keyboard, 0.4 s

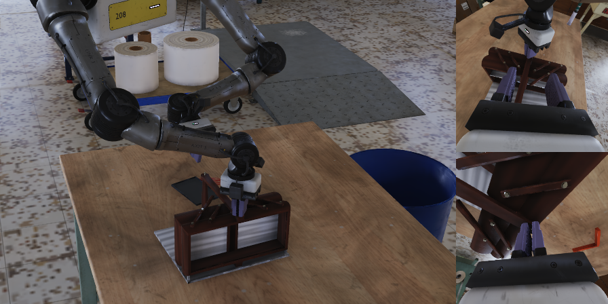R 53 990 1572, -1 100 0, 95 1 -32, 6. L -33 898 1711, 49 36 -79, -85 0 -52, 54. Base. Camera 1174, 1 46 89, 100 -2 0

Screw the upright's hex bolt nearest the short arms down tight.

R> s1 e17 z15
